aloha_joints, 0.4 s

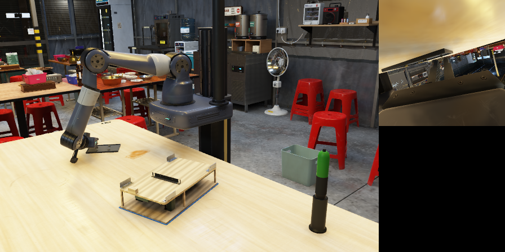R joints 9 87 65 -48 84 -22, 399 -221 787, -65 -64 -41, 70 -71 0, 12. Torso joints 588. Base. Camera 977 1285 1332, -58 -76 -29, -79 61 -3
[0.161, 1.519, 1.143, -0.834, 1.460, -0.382, 0.11, 0.588, 0.000, 0.000, 0.000]

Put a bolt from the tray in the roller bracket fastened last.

[0.172, 1.538, 1.120, -0.837, 1.462, -0.386, 0.11, 0.588, 0.000, 0.000, 0.000]
